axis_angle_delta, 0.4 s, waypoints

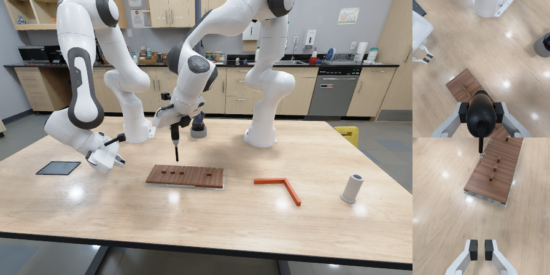R 433 -262 81, -20 65 -73, 94 34 5, 9. L 359 -46 226, -34 -41 -84, -77 64 0, 33. Camera 1050 144 532, -88 -8 -46, -9 100 -1

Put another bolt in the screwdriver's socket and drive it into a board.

right position: 1.2 -9.4 -1.0; rotation: -0.82 -0.32 0.48 16.0; gripper: 1.0
left position: -0.1 0.0 -1.0; rotation: -0.38 -0.32 -0.87 0.1; gripper: 0.1
